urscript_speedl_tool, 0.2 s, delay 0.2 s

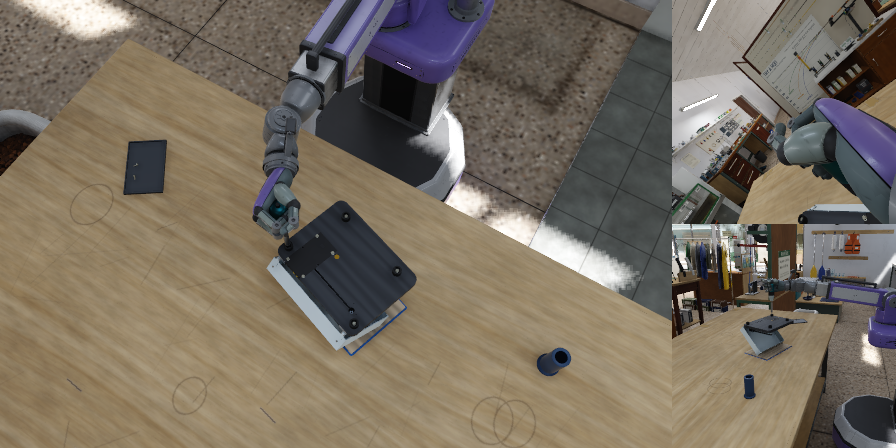R -81 936 379, 62 3 -79, -78 -7 -62, 0, tips 35 64 102, 18 32 74, 6 29 74, -8 26 68, -19 27 69. Base. Camera 1300, -2 92 39, 100 2 0

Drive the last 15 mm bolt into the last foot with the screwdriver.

speedl(in_tool([0.000, 0.000, 0.000, 0.00, 0.00, 0.00]), a=5)
rq_move(255)
set_thumb([0.000, 0.000, 0.000])
set_index([0.000, 0.000, 0.000])
set_middle([0.000, 0.000, 0.000])
set_ring([0.000, 0.000, 0.000])
set_little([0.000, 0.000, 0.000])
set_base([0.000, 0.000, 0.00])
